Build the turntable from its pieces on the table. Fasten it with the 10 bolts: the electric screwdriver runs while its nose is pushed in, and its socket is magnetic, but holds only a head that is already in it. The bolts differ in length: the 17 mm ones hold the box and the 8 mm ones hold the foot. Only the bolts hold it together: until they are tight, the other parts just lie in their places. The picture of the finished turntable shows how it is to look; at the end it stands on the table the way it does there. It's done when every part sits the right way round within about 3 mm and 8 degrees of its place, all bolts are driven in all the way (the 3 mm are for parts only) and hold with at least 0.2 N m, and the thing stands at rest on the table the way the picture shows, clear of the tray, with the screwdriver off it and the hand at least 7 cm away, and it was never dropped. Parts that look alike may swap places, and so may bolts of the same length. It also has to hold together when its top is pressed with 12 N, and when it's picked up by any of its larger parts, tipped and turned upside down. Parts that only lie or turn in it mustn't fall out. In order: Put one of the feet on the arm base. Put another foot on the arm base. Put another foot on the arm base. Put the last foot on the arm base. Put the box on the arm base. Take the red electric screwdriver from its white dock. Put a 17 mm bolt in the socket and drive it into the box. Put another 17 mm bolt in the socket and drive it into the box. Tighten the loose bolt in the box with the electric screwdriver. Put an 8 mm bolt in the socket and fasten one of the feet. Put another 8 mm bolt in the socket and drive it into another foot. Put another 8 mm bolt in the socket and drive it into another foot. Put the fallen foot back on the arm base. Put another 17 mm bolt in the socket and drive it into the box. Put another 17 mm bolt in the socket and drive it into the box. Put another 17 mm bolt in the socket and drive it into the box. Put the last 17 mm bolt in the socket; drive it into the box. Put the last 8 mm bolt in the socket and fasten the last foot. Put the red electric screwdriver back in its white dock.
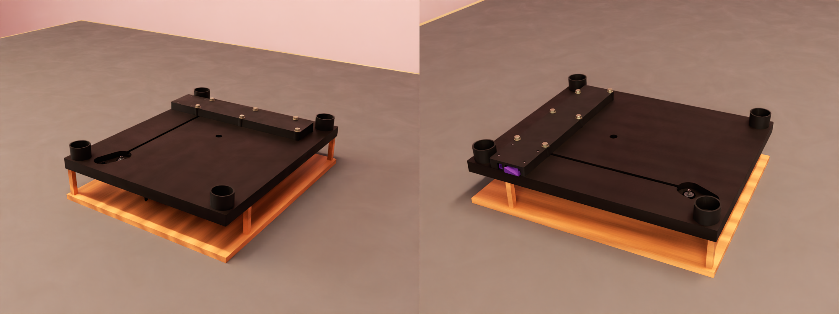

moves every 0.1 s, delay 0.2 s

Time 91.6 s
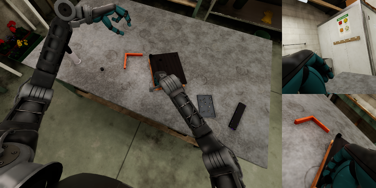C569 R528668332500600500490500599015t515529624i524559625m506559625r490543556e576628229 L485597367569571485433556451032t516477625i523430625m507430625r490460566e397613291

R500502500
R499502500
R499502500
R500502500
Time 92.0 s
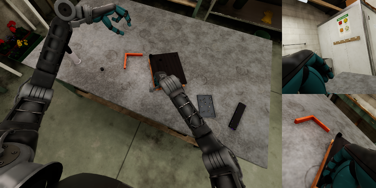C569 R528669332500600500490500599015t515529624i524559625m506559625r490543556e576628229 L485597367569571485433556451032t516477625i523430625m507430625r490460566e397613291

R500502500
R500500500
Rm500494498
hold
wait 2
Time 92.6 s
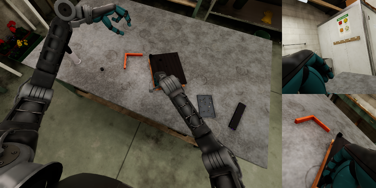C569 R528669332500600500490500599015t515529624i523559625m506559625r490543556e576628229 L485597367569571485433556451032t516477625i523430625m507430625r490460566e397613291

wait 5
Rt501508498i499496499m500496499
R500499500t500501500i500499500m500499500
Rt500498500i500502500m500502500
Rt500496500i500504500m500504500
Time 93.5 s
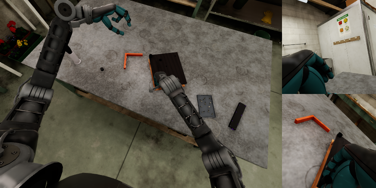C569 R528669332500600500490500599015t515529624i524559625m506559625r490543556e576628229 L485597367569571485433556451032t516477625i523430625m507430625r490460566e397613291

Rt500493500i500510500m500511500r500499502
Ri500509500m500510500r500499505
Rt500498500r500497506
Rt500501500m500502500r500498506
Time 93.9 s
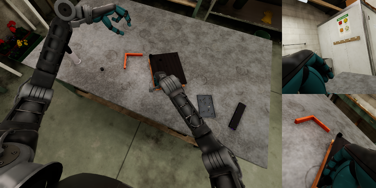C569 R528669332500600500490500599025t515524625i524564625m506564626r490543556e576628229 L485597367569571485433556451032t516477625i523430625m507430625r490460566e397613291

Rr500499505
hold
R501495500
R501486500r500500501
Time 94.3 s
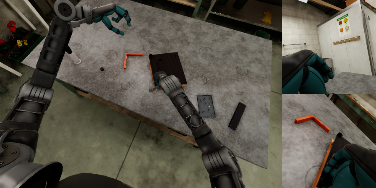C569 R528669332500600500490500599033t515522625i524570625m506571626r490540564e576628229 L485597367569571485433556451032t516477625i523430625m507430625r490460566e397613291

R501482500
hold
R500498500500500499500
hold
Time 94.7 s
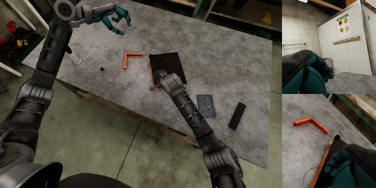C569 R528664332500600500490500599033t515523625i524570625m506571626r490540566e577627230 L485597367569571485433556451032t516477625i523430625m507430625r490460566e397613291

R500500500
hold
hold
hold
hold
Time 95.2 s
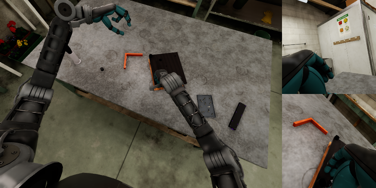C569 R529663332501600500490500599033t515523625i524570625m506571626r490540566e577627230 L485597367569571485433556451032t516477625i523430625m507430625r490460566e397613291

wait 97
R500493500 L496505500500500501500i500499500m500499500
R499483500 L490513501501500504500
R504471499501500501500 L483522503501500507500
R512463498503499503500 L477530504501500510500
R525462494504498506500 L473536504501500511500t499501500i500499500m500499500
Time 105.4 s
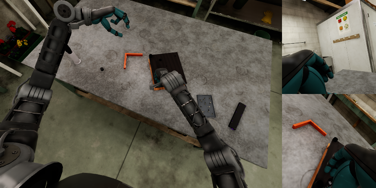C569 R528659332501600500490500599033t515523625i524570625m506571626r490540566e577626231 L482600367567573486431554452033t516477625i523429625m507429625r490460566e396613290

R536468490506498508500 L472538503502500512500
R542472488507498509500 L471538503502500512500t500502500i500498500m500498500
R545472489507498509500 L471537502502501512500i500499500
R544471490507497509500 L472536503502501511500i500499500
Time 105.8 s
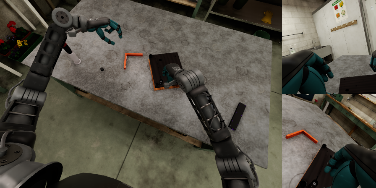C569 R540643329491599508488491599033t515523625i524570625m506571626r490540566e586624226 L470616369554583488423543453035t515478625i523428625m507428625r490460566e391612287

R543472490507497509500 L474536504502500512500t500501500
R542473489507498509500 L474537504502500512500t500501500i500499500m500499500
R542472489507498509500 L473537503502500512500
R542471489508498509500 L473537503502500512500t500501500i500499500
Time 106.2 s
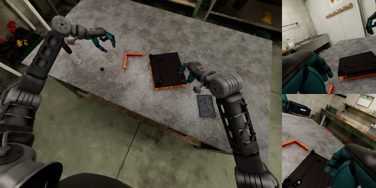C569 R558631325478596518486479597033t515523625i524570625m506571626r490540566e598622214 L458632370539592490416530454037t515479625i523427625m507427625r490460566e387611285

R543471490508497509500 L473536503503500512500
R543473489507497509500 L472535503503500512500e492495496
R543474488507498509500 L470533503503500513500
R542475488507498509500 L470534504503500512500
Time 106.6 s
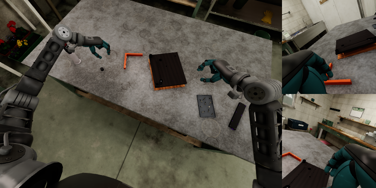C569 R576618320465590527486466593033t515523625i524570625m506571626r490540566e606619203 L445648372522597494412517456039t515480625i523426625m507426625r490460566e384611283

R542474488507497509500 L474535502503500511500
R543474489507497509500 L480533502503500509500
R544475490507498509500 L485526502502500507500
R539478492507498508500 L490517501501500505500
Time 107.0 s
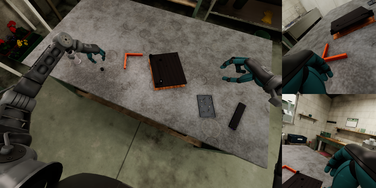C569 R594607315452581535488454588033t515523625i524570625m506571626r490540566e610616197 L433663373506600498410504456039t515480625i523426625m507426625r490460566e382610281

R530481494506498506500 L496507501501500503500
R519488496503499504500
R508495498501500502500
hold
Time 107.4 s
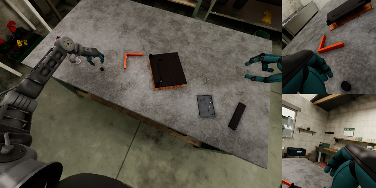C569 R608598312443571541490445583033t515523625i524570625m506571626r490540566e611615197 L429669374500600500410500456039t515480625i523426625m507426625r490460566e383611281

hold
hold
hold
hold
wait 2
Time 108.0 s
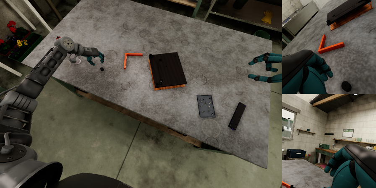C569 R609597312442571541491445583033t515523625i524570625m506571626r490540566e611615197 L429669374500600500410500456039t515480625i523426625m507426625r490460566e383611281

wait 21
L501503498
L504508495
L507514492
L508520491
L507521493
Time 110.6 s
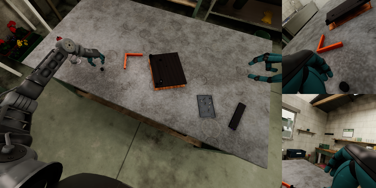C569 R609597312443571541491445583033t515523625i524570625m506571626r490540566e611615197 L430671373499600500410500456039t515480625i523426625m507426625r490460566e383611280

L504517496
L501511500
L500508501
L500505501
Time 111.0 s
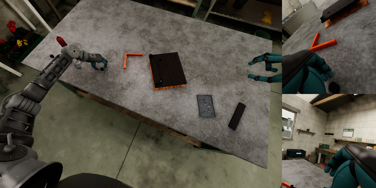C569 R609597312443571541491445583033t515523625i524570625m506571626r490540566e611615197 L432679370500600500410500456039t515480625i523426625m507426625r490460566e384615279

L500503500
hold
hold
Lt500494500i500505500m500505500
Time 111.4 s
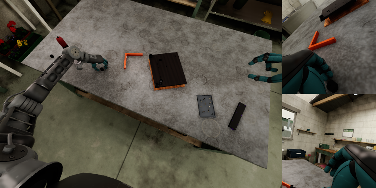C569 R609597312443571541491445583033t515523625i524570625m506571626r490540566e611615197 L433681370500600500410500456039t515480625i523426625m507426625r490460566e385616279

hold
Lt500494500i500505500m500505500
Lt500495500i500505500m500505500
Lt500495500i500505500m500505500
Lt500495500i500505500m500505500
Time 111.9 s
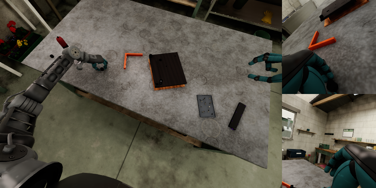C569 R609597312443571541491445583033t515523625i524570625m506571626r490540566e611615197 L433681370500600500410500456029t515475625i523431625m507431625r490460566e385616279

Lt500495500i500505500m500505500
Lt500498500i500505500m500505500
Lt500500499i500500499m500505500
Lt500498499i500502499m500501500
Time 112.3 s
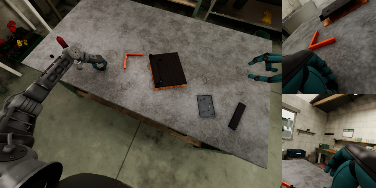C569 R609597312443571541491445583033t515523625i524570625m506571626r490540566e611615197 L433681370500600500410500456018t515470625i524436626m507437625r490460566e385616279

Lt501491498i499504499m499501499r500500499
Lt501485497i499507499m499503498r500500497
Lt501483495i499509498m499506497
Lr500500497
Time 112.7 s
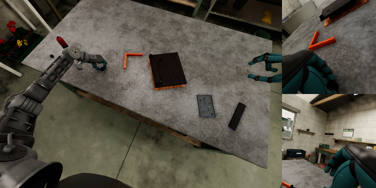C569 R609597312443571541491445583033t515523625i524570625m506571626r490540566e611615197 L432681370500600500410500456017t515470624i524437625m507439625r490460566e385616279

Li498510497r500500497
Lr500500497
Lt503487496r500500497
Lr500499497
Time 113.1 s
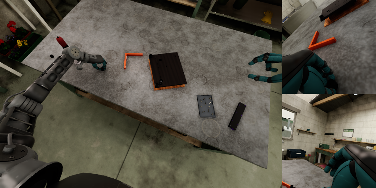C569 R609597312443571541491445583033t515523625i524570625m506571626r490540566e611615197 L433681370500600500410500456013t514467624i525437626m506440625r490460562e385616279

hold
Lr500499498
Lt502486496r500499498
hold
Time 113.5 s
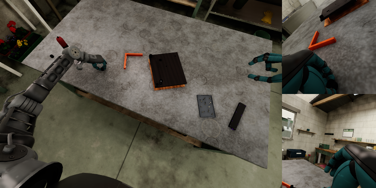C569 R609597312443571541491445583033t515523625i524570625m506571626r490540566e611615197 L433681370500600500410500456013t515467624i524437626m506441625r490459558e385616279

Li498511496r500499499
Lr500499499
hold
Li498510497
hold
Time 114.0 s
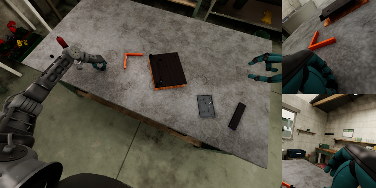C569 R609597312443571541491445583033t515523625i524570625m506571626r490540566e611615197 L433681370500600500410500456013t514467624i524437626m506441624r490458556e385616279

hold
hold
hold
Li498511497
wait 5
Lm501504499
hold
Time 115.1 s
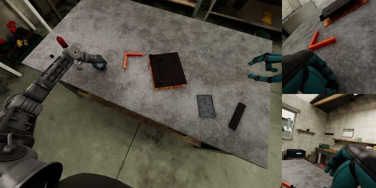C569 R609597312443571541491445583033t515523625i524570625m506571626r490540566e611615197 L433681370500600500410500456013t514467624i524437626m506441624r490457555e385616279

hold
hold
hold
L500497500
L500486500t503486496
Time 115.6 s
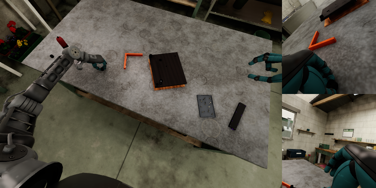C569 R609597312443571541491445583033t515523625i524570625m506571626r490540566e611615197 L433681370500600500410500456014t515467624i524437626m507441625r490457555e385616279

L500474499
L502463498498498500500i498511496
L506460496495495500500
L517465492491491501500
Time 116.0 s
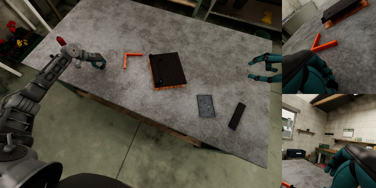C569 R609597312443571541491445583033t515523625i524570625m506571626r490540566e611615197 L433675370499600500410500456014t515467624i524437626m507441625r490457555e383613279

L526473488488489501500
L530479487487487501500
L530482487487487501500
L529485486487487501500
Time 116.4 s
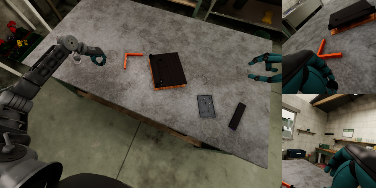C569 R609597312442571541491445583033t515523625i524570625m506571626r490540566e611615197 L439661366499599488416493446014t515468625i524437626m507441625r490457555e380609280

L529487486486487500500
L529489485486486500500
L529490485487486500500
L530491485487487500500
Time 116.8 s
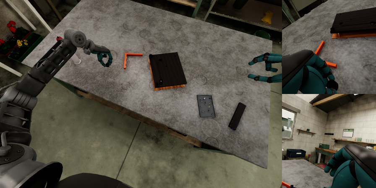C569 R609597312443571541491445583033t515523625i524570625m506571626r490540566e611615197 L452654360502595469428480434014t515468625i524437626m507441625r490457555e384609284

L529492485487487500500
L528491485487487499500
L526490484486487499500
R500500500 L525490485486487499500
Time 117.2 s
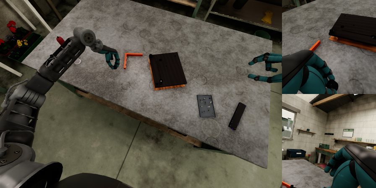C569 R609597312443571541491445583033t515523625i524570625m506571626r490540566e611615197 L464649352509587452443465426014t515468625i524437626m507441625r490457555e390611288

L525491487487487498500
L525491488487487498500e510503504
L526491487487487498500
L526490487487486498500
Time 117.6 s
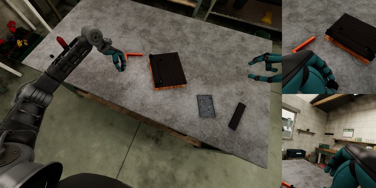C569 R609597312443571541491445583033t515523625i524570625m506571626r490540566e611615197 L476645345521576439457451424014t515468625i524437626m507441625r490457555e396614290

R498501499500500501500 L527489485487486497500
R491505497499500505500 L526489484487487497500
R483511496499499509500t500499500i500501500m500501500 L526490483487487497500
R475517494499499513500 L527490484487487497500
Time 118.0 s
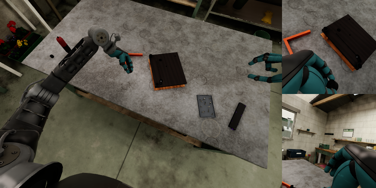C569 R609597312442570541491445583033t515523625i524570625m506571626r490540566e611615197 L488640339537562431470438428014t515468625i524437626m507441625r490457555e400616291

R470519492500499516500i500502500e484522484 L528491485487487496500
R468519490500500518500 L528490485488487496500t502485496
R468518489500499518500t500499500m500501500 L527490484488487496500
R469518491501499518500i500501500 L526490483488486495500
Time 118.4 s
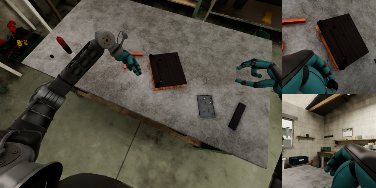C569 R599603309430559540500445583035t515522625i524571625m506572626r490540566e606622192 L500635332553547429480426436014t515468625i524437626m507441625r490457555e405620290

R469519492502499518500t500498500i500501500m500501500 L526490482487486495500t502485495
R468520491503499517500 L527490481487487495500
R469521491504499517500 L528490482488487495500
R469521492504499517500 L527490484488487494500
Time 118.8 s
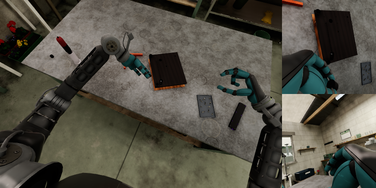C569 R584610305417538540514445582037t515521625i524573625m506573626r490540566e595633186 L512630325570530435487416448014t515468625i524437626m507441625r490457555e409625287

R467519493504499516500 L526489485488487494500
R464517495505499515500 L526489485488487494500
R461515499504499513500 L525490485489487495500
R458510506502499508500 L520492487491489495500
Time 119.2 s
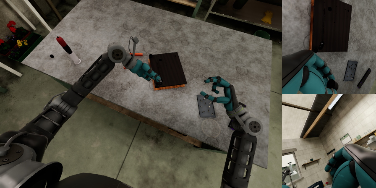C569 R570617302410514541527446579038t515520625i524573625m506573626r490540566e578642182 L524625318583513446489408462014t515467625i524437626m507441625r490457555e415630282

R459504511501500503500e481505504 L514493490494492496500
R467501512e496501503 L508496495
R478500509500500500500e504499502 L503499499499499500500
R490500505
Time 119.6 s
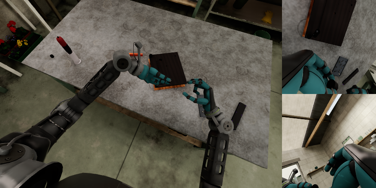C569 R553621304408500540534446577038t515520625i524573625m506573626r490540566e564647182 L533621313591500459488405472014t515467625i524437626m507441625r490457555e419635277

hold
hold
hold
R500500500
